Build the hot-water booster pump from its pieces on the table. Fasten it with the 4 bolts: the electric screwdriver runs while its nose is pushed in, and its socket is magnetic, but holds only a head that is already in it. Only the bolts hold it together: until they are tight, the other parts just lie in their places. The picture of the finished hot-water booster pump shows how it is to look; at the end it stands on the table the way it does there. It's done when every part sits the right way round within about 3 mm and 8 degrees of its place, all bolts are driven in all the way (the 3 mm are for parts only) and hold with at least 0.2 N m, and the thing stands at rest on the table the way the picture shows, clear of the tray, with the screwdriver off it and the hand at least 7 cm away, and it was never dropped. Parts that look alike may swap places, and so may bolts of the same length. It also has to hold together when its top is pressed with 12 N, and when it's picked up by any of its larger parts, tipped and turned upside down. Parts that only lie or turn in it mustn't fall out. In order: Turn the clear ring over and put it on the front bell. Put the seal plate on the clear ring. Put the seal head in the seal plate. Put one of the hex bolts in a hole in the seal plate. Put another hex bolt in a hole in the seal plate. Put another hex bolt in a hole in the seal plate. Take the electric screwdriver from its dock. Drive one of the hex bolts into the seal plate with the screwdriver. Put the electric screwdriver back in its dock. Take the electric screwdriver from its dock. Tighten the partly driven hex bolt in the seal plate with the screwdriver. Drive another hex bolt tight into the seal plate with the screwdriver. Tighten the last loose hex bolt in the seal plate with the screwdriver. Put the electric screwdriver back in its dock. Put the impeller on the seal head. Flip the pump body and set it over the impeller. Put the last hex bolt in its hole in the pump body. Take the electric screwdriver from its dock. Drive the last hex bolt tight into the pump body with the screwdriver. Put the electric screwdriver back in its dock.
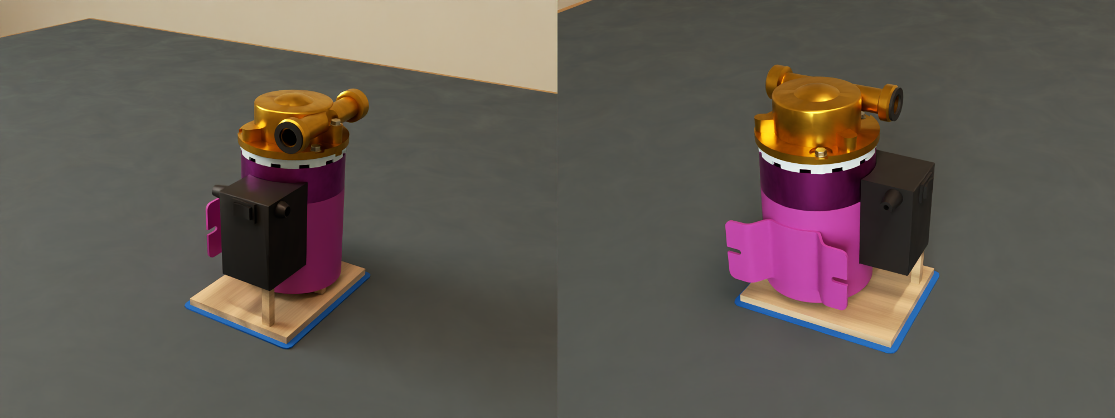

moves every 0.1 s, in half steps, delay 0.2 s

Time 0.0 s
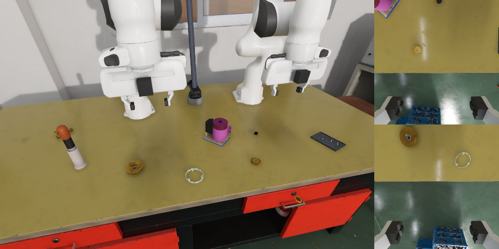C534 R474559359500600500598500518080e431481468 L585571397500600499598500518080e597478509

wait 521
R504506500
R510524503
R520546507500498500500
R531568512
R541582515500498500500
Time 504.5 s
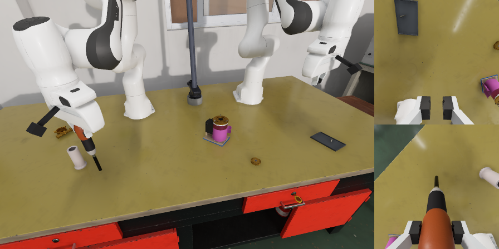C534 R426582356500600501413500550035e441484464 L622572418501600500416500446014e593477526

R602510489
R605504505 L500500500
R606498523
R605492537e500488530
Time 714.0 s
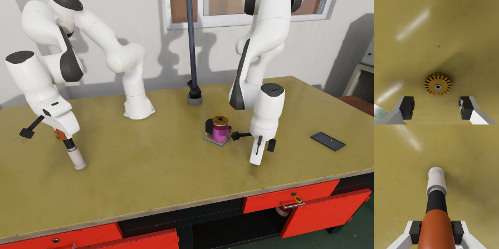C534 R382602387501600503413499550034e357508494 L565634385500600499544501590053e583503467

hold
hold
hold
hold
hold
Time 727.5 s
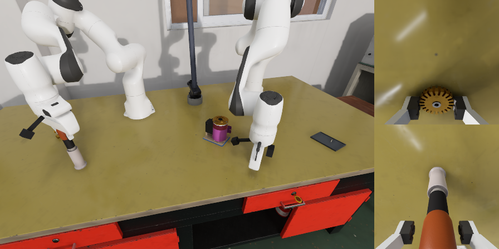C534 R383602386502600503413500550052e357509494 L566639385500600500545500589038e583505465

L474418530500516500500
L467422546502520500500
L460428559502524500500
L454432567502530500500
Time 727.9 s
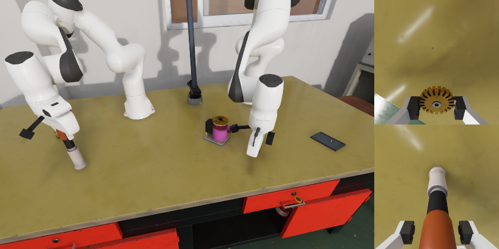C534 R383602386502600503413500550052e357509494 L562623390500600499553501585038e585494476

L449438570502534498500
L444440568502534498500
L438442568502534500500
L435444571502534502500
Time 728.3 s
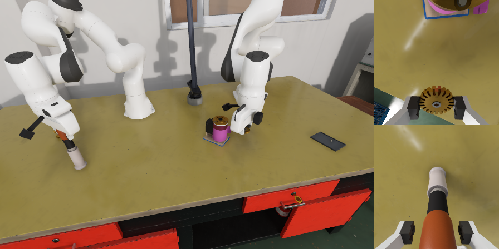C534 R383602386502600503413500550052e357509494 L552609404501600499571500570038e586485492

L433458571502530500500
L436476566502526500500
L453510549502520500500
L476542526502512502500
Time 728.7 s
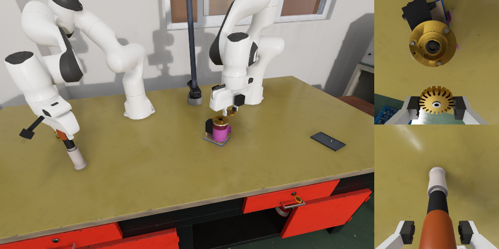C534 R383602386502600503413500550052e357509494 L538599419501600499585500552038e587480504

L491552509502506502500
L496538502
L498520500
hold
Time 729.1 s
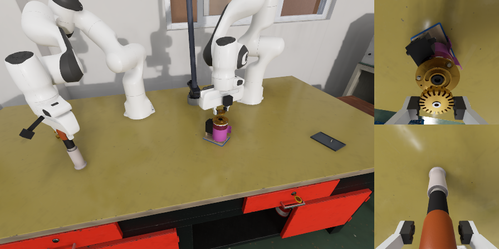C534 R383602386502600503413500550052e357509494 L533606424500600500589500545038e584482499

hold
hold
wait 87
L502510500
L506522502
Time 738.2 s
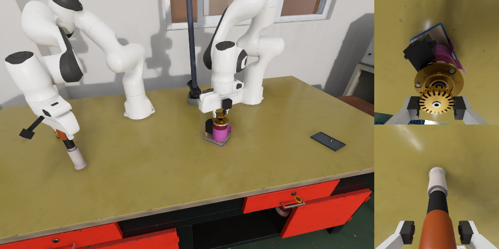C534 R383602386502600503413500550052e357509494 L533608424500600500589500545038e584483499

L506524502
L504512500
hold
hold
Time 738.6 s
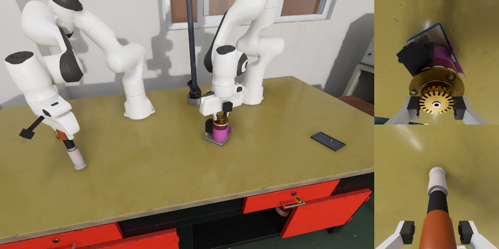C534 R383602386502600503413500550052e357509494 L534612424500600500589500545038e583484496

L498500500
hold
hold
hold
hold
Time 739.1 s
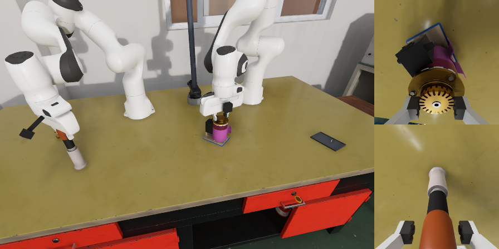C534 R383602386502600503413500550052e357509494 L534612424500600500589500545038e583484496

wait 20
L500502500
L500504500
hold
hold
hold
hold
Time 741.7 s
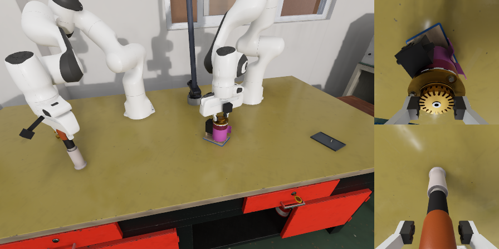C534 R383602386502600503413500550052e357509494 L534612424500600500589500545038e583484496

hold
hold
hold
hold
hold
hold
hold
hold
hold
hold
hold
hold
hold
hold
hold
hold
hold
hold
hold
hold
hold
hold
L500500500500500500514
L500500500500500500510
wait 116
R500498500 L500498500
R500484502 L500484500
R500466502 L500464500
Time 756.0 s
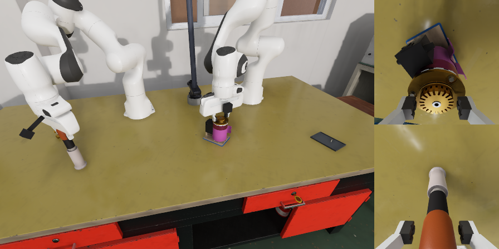C534 R383602386502600503413500550052e357509494 L534612424500600500589500545048e583484496

R500444500 L516442501
R498430500500502500500 L538430499
R474428502504514502500 L566438496
R444440506510526501505 L590458494500500502500
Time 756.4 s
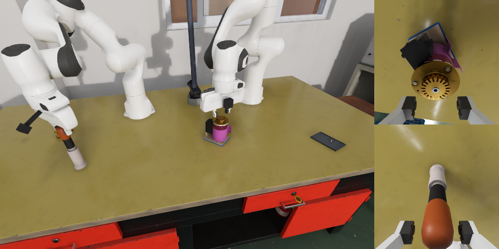C534 R383593387502600503413500550052e359506499 L536603425500600500589500545048e587480505

R417470514520534501500 L606476491
R403502522530538502504 L608482491498500502500
R410524526538538503500 L608480493498500502500
R425530525544534505500 L608470493498498502500
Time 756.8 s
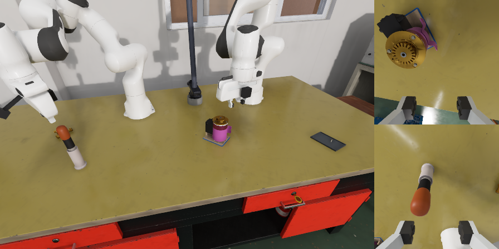C534 R369583389503599512425494566057e362503498 L556595423499600499590502544048e594477515

R438534526549532509500 L604464493
R448534528549530513500 L602460493
R454536531547528515500 L604458493502500496500
R458538535545528519503e489530431 L606456493
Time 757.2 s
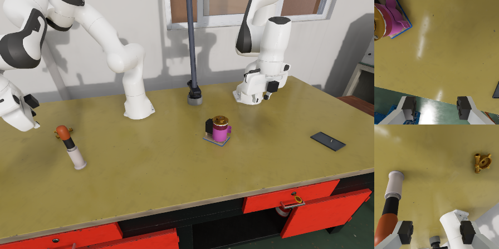C534 R354590395506590543445467577056e364502482 L579588422497600498589504544048e600477524

R459546543540530525500 L604458491502500496500
R459554551528532532504 L604460491504498496500
R460554557506534536500 L602464489
R464550559484532535500 L596466490
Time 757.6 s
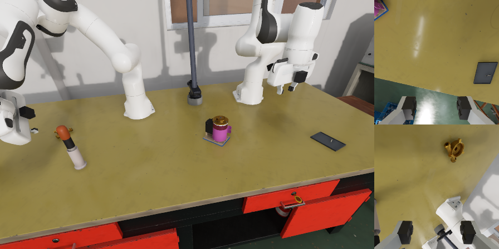C534 R344599403506574567470437572060e362507471 L601579420499600498590502544048e603477528

R470542558468528532500e519458581 L576474491500500498500
R480536555458526527500 L552484493
R482528553453526523505 L526494496
R484522553451526521504e548456589
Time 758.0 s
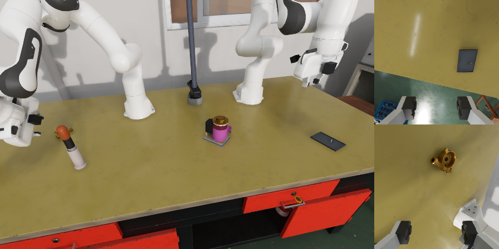C534 R337609415502583556504444583060e366500486 L620572418499600499590501545048e604477528

R484520561451526517500
R481518573453528515500 L500500498
R478522584459530513500
R474530588466532508500e528496564
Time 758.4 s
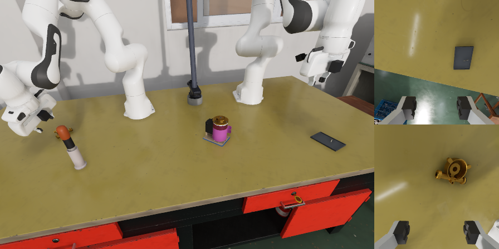C534 R334614428496597524529478593064e377491503 L622572418500600499589501545048e604477528

R481546569478526505500
R489558543490520503500
R497554520498510500500
R501540508500504500500 L500500500
